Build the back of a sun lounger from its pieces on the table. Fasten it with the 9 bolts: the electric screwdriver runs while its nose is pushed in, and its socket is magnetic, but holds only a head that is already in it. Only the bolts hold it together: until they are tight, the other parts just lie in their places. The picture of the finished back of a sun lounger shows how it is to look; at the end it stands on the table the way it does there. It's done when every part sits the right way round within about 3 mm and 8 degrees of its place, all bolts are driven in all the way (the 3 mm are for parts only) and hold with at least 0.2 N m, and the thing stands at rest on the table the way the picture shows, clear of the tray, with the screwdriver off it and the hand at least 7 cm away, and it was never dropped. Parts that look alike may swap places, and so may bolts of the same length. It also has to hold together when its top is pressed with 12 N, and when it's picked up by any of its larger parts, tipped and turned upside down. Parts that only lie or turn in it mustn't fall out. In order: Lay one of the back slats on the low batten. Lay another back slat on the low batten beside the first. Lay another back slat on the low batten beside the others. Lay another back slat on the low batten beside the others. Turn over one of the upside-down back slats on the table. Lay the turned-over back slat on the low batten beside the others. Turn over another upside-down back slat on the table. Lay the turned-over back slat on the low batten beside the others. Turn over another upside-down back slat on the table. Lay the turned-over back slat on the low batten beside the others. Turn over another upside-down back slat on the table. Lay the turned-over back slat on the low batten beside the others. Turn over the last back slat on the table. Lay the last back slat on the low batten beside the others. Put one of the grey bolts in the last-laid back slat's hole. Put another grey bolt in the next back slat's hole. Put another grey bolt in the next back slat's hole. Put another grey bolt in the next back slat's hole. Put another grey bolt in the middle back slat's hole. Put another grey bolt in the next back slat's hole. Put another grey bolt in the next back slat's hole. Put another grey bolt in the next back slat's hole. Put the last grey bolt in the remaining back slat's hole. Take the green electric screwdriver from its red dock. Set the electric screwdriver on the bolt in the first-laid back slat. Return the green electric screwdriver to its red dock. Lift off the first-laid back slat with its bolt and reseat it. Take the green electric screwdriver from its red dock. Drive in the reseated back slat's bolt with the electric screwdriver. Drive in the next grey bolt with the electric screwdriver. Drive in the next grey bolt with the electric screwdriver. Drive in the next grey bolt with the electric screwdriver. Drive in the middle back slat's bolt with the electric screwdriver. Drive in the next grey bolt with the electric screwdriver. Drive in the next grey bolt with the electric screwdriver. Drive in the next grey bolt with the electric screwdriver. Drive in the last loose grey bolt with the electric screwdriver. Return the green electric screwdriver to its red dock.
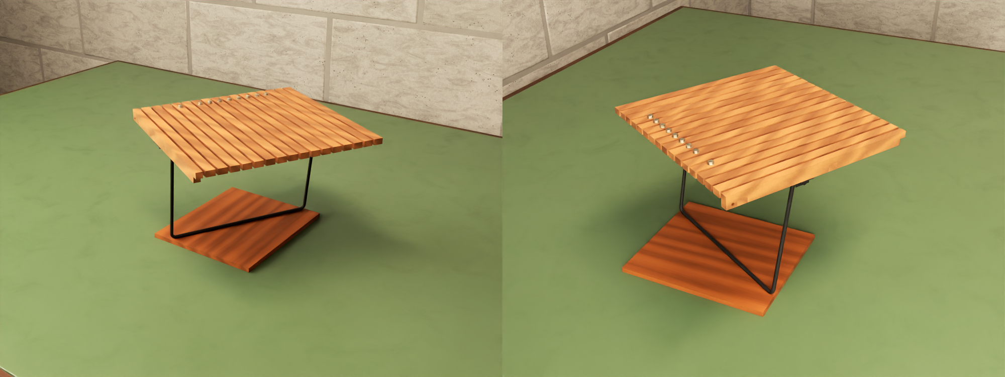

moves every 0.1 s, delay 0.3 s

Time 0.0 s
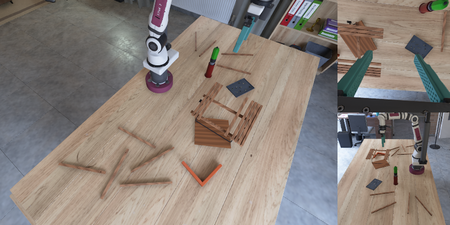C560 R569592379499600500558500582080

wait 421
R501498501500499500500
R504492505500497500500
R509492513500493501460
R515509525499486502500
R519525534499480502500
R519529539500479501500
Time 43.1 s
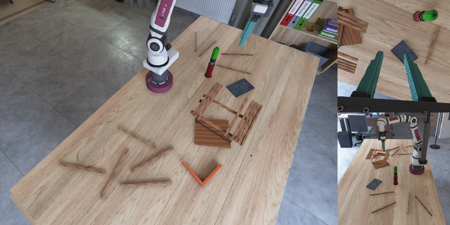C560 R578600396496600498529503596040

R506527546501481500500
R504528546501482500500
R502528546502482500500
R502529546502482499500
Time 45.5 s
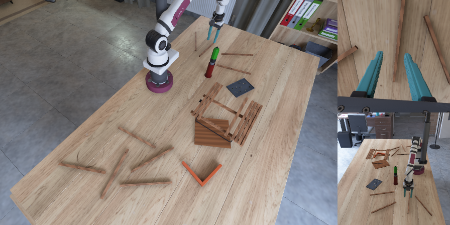C560 R577665491499600499423500564040

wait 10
R500505500
R500514501
R501522501
R501526501
R501523501
R501518501
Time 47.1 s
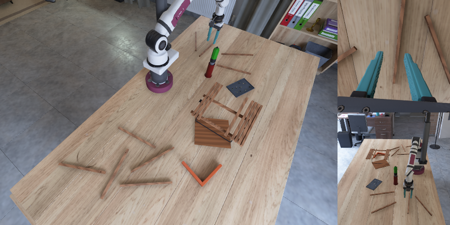C560 R577668491499600499423500564040

R501513500
R501508498
R501503498
R502501498
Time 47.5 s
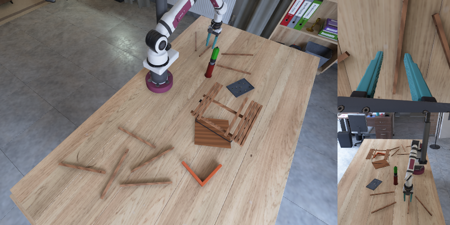C560 R577677492499600499423500564040

R503500498
R504499498
R504499497
R504499497
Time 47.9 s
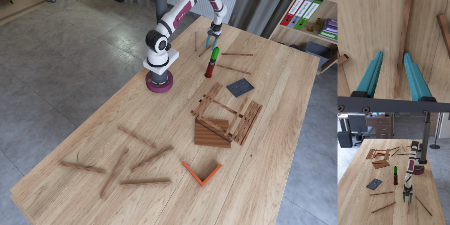C560 R578680491499600499423500564040

R504499497
R504499497
R503499497
R503499498
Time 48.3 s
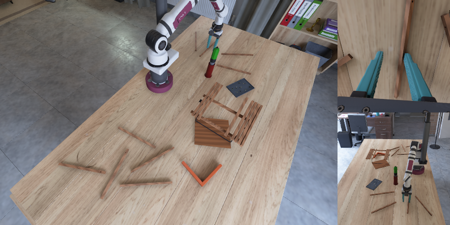C560 R579679490499600499423500564040

R502499498
R501499499
hold
hold
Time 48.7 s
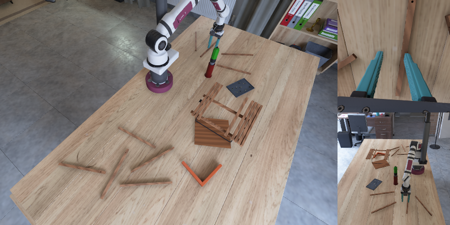C560 R581679488499600499423500564040

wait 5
R499496500
R497485499
R492476495500500500484
R480472488
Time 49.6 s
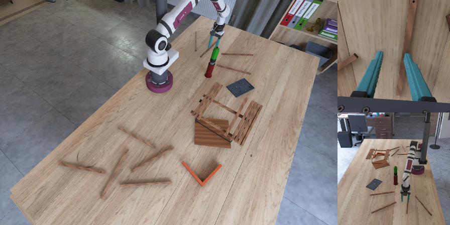C560 R581679488499600499423500564040

R472473485
R474480487
R482488492
R491494496
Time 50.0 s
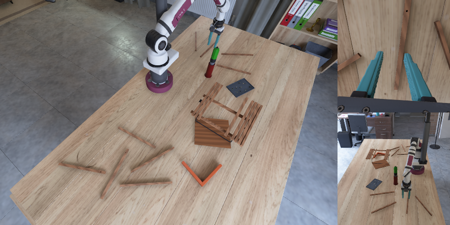C560 R577670486500600500423500564033

hold
R499500499
hold
hold
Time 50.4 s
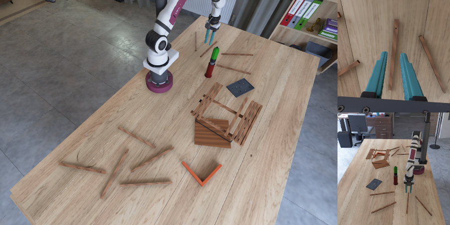C560 R569663482500600500423500564024

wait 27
R500501500
R500511501
R499522501
R499529500
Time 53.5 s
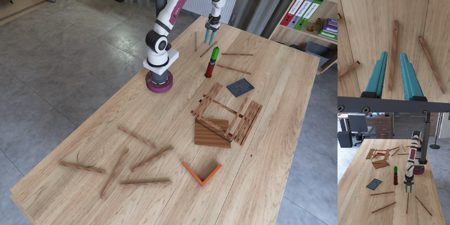C560 R569663482499600499423500564024

R499529499
R500523499
R500515500
R501509500
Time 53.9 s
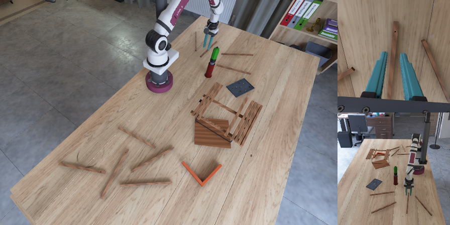C560 R568673482499600499423500564024

R501506500
R501504501
R500502501
R500501500
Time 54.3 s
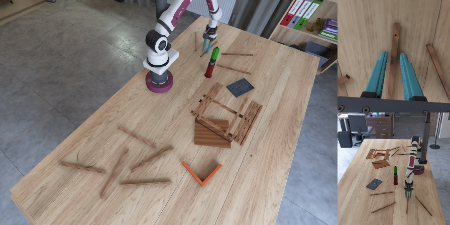C560 R568679482499600499423500564024

hold
hold
R500500500500500500483
hold
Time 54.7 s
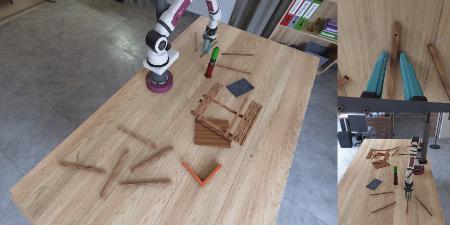C560 R568681482499600499423500564024

hold
hold
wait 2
R499500500500500500496
hold
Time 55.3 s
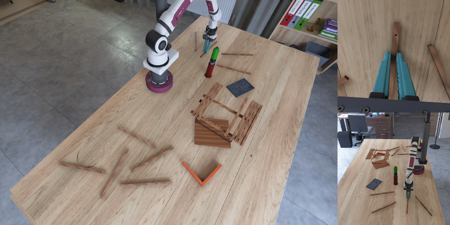C560 R568681482499600499423500564010

R500500500500500500504
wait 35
R500499500
R502489498
R505477495500500499500
R514471485501499498500
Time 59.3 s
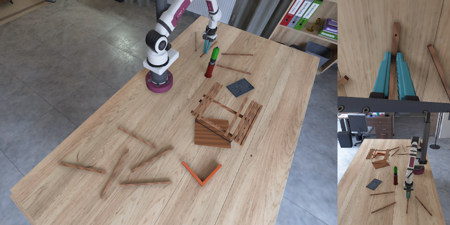C560 R568681482499600499423500564010

R524470474501499497500
R529470468501500497500
R530471465500500496500
R528471461500499495500
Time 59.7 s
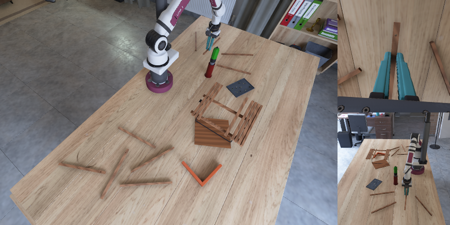C560 R573671477502600501423500564010

R524472459500499495500
R522472458499500496500
R520472457499500496500
R516472455498500495500
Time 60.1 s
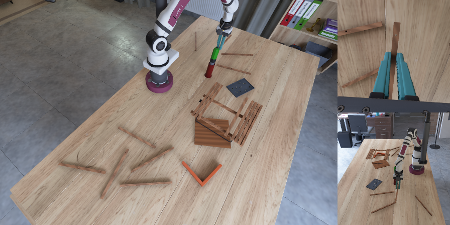C560 R585657461508600504422504563010

R512472454498500495500
R509473454497500496500
R508473453497500496500
R506475452496500496500
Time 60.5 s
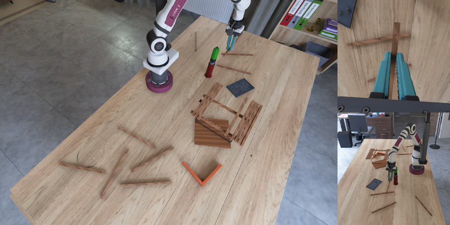C560 R592647445514599503423508563010

R502478450496500497500
R498482448495500498500
R495485447495500499500
R492488447495500500500
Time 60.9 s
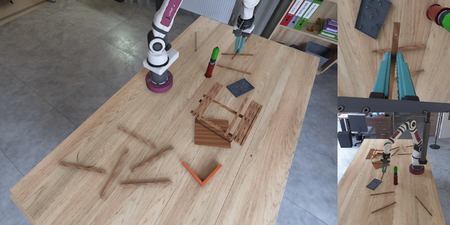C560 R595635424520598501423515562010

R489490446495500501500
R485491446495500502500
R481494447495501504500
R477498448495501505500
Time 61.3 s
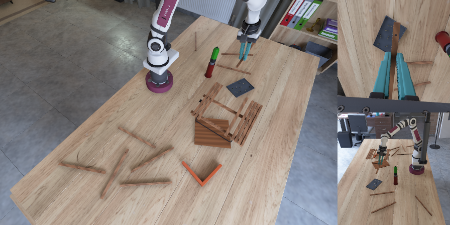C560 R593628401522597496423520561010

R475501450496500505500
R472504451497500506500
R470506453498501507500
R467508456498500507500
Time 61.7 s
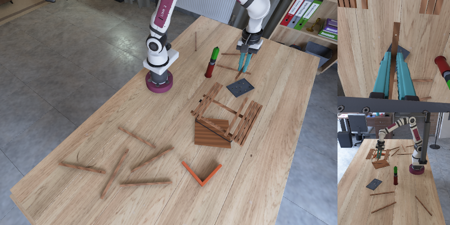C560 R584625376518598490423520560010

R464509458499500507500
R462510460500500507500
R460509462501500508500
R458508465501500508500
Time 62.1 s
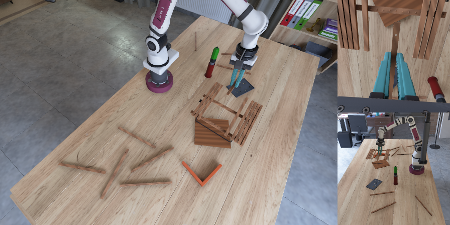C560 R570628356509599489421514560010

R458509469502500507500
R465511476502500505500
R475513483501500504500
R487510491
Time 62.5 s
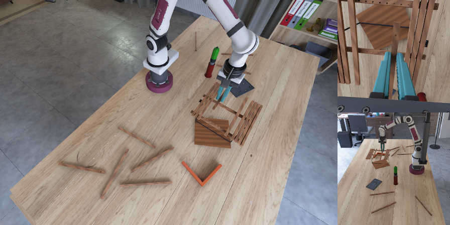C560 R553631340500600492420505560010

hold
R499501499
hold
R500501500
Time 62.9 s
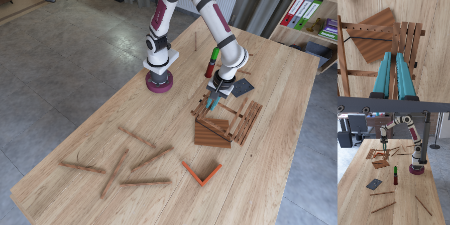C560 R544636334496600494420500560010

hold
hold
hold
hold
hold
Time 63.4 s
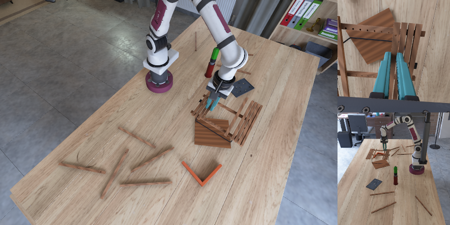C560 R544636334495600494420500560010

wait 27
R500502500
R500504500
R500504500
R499504499
R499504500
R499503500
R500502500
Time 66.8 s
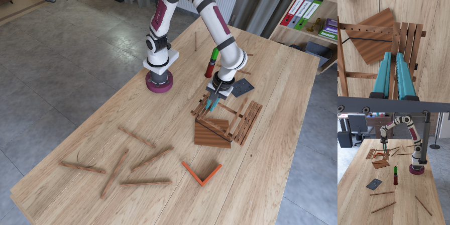C560 R544637334495600494420500560010

R500502500
hold
R500501500
hold
